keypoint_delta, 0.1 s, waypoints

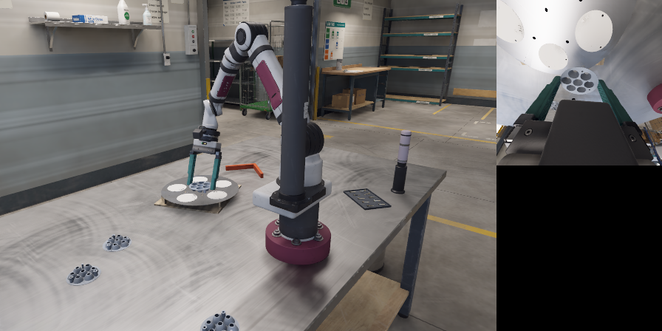R -151 419 1031, -16 94 -30, 91 3 -40, 74. Camera 510, 0 33 94, 100 1 0

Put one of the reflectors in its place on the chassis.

R541514543502500522478500498
